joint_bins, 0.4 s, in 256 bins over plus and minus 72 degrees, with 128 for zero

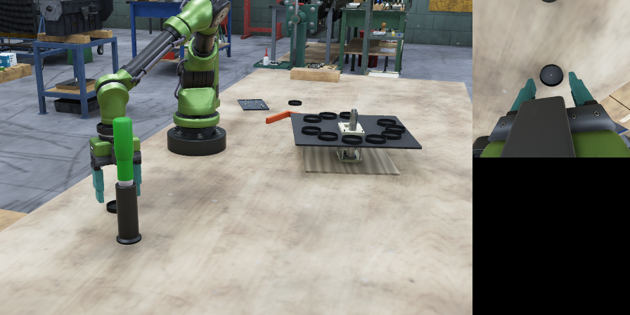R joints 56 48 -49 96 25 66 -94, -3 -452 38, 0 0 -100, -70 -71 0, 68. Camera 563 -1418 504, -28 90 -33, 95 30 1

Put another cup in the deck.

126 134 124 128 137 128 123 185
